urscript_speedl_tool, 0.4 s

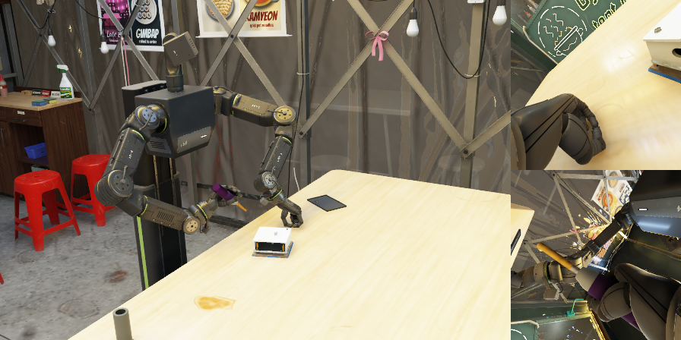R -87 676 1782, 99 -7 -8, 2 -60 80, 0, tips 13 37 101, 18 41 104, 5 37 101, -10 40 102, -23 39 90. L 100 841 1852, 1 100 0, -98 1 21, 0, tips 15 -32 89, 16 -47 90, 5 -36 59, -8 -34 53, -18 -33 48. Base. Camera 837, -1 31 95, 100 5 0

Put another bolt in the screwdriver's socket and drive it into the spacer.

speedl(in_tool([0.000, 0.000, 0.000, 0.00, 0.00, 0.00]), a=5) # right
rq_move(254) # right
set_thumb([0.000, 0.000, 0.000]) # right
set_index([0.000, 0.000, 0.000]) # right
set_middle([0.000, 0.000, 0.000]) # right
set_ring([0.000, 0.000, 0.000]) # right
set_little([0.000, 0.000, 0.000]) # right
speedl(in_tool([0.000, 0.000, 0.000, 0.00, 0.00, 0.00]), a=5) # left
rq_move(255) # left
set_thumb([0.000, -0.005, 0.000]) # left
set_index([0.001, 0.003, 0.000]) # left
set_middle([0.000, 0.000, 0.000]) # left
set_ring([0.000, 0.000, -0.003]) # left
set_little([0.001, 0.000, 0.000]) # left
set_base([0.000, 0.000, 0.000])
